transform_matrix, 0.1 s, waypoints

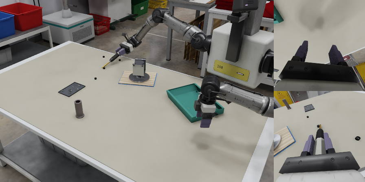R 177 -831 79, 97 -7 -24, -7 -100 1, 28. L 551 109 166, 3 -3 -100, 71 71 0, 64. Base. Camera 1416 537 899, -61 -58 -53, -69 73 -1
right matrix: 0.242 -0.067 0.968 0.177 -0.009 -0.998 -0.067 -0.831 0.970 0.007 -0.242 0.079; gripper: 0.028
left matrix: -0.708 0.706 0.031 0.551 0.705 0.709 -0.034 0.109 -0.046 -0.003 -0.999 0.166; gripper: 0.064
base: 0.000 0.000 0.000

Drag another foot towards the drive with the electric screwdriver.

right matrix: 0.233 -0.083 0.969 0.177 -0.018 -0.997 -0.081 -0.831 0.972 0.002 -0.234 0.080; gripper: 0.000
left matrix: -0.708 0.706 0.029 0.550 0.705 0.709 -0.034 0.109 -0.044 -0.004 -0.999 0.166
